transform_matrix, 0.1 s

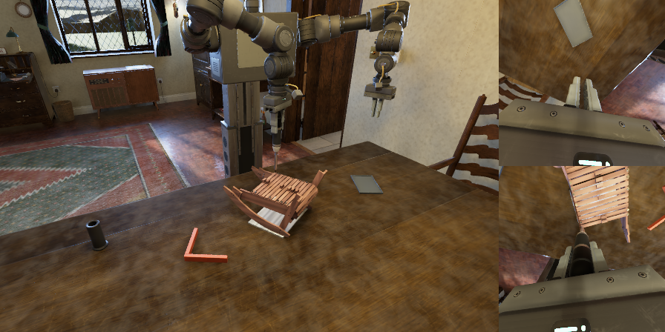R 461 -92 310, 0 0 -100, 50 -87 0, 30. L 431 401 282, 0 0 -100, -92 -40 0, 9. Base. Camera 1287 -552 657, -81 34 -47, 40 92 -2
right matrix: 0.866 0.499 0.004 0.461 0.499 -0.866 0.004 -0.092 0.006 -0.001 -1.000 0.310; gripper: 0.030
left matrix: 0.402 -0.916 0.002 0.431 -0.916 -0.402 -0.004 0.401 0.004 0.000 -1.000 0.282; gripper: 0.009
base: 0.000 0.000 0.000

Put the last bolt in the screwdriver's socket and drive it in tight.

right matrix: 0.866 0.499 0.004 0.461 0.499 -0.867 0.004 -0.092 0.006 -0.001 -1.000 0.310; gripper: 0.000
left matrix: 0.402 -0.916 0.002 0.430 -0.916 -0.402 -0.003 0.401 0.004 0.000 -1.000 0.283
